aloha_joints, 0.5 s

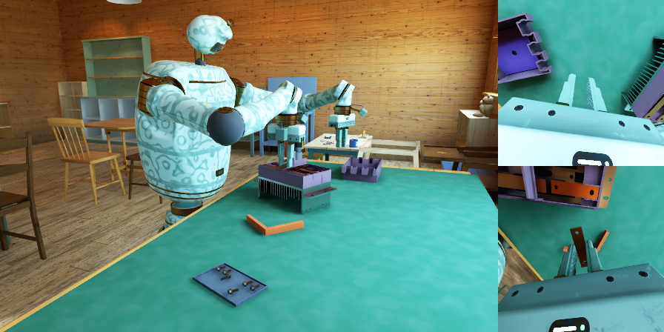R joints 86 25 -74 110 129 -130 46, 435 -71 185, -2 0 -100, 99 -11 -2, 17. L joints 77 51 -57 92 124 -132 -123, 533 335 182, 0 0 -100, -44 -90 0, 21. Torso joints 277. Base. Camera 800 -1144 445, -41 88 -23, 91 41 -1
[1.337, 0.898, -0.991, 1.608, 2.162, -2.305, -2.154, 0.19, 1.503, 0.429, -1.300, 1.915, 2.247, -2.267, 0.802, 0.16, 0.277, 0.000, 0.000, 0.000]

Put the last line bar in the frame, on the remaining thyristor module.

[1.340, 0.900, -0.991, 1.610, 2.166, -2.306, -2.152, 0.19, 1.430, 0.032, -1.182, 1.494, 2.159, -2.448, 0.081, 0.00, 0.276, 0.000, 0.000, 0.000]
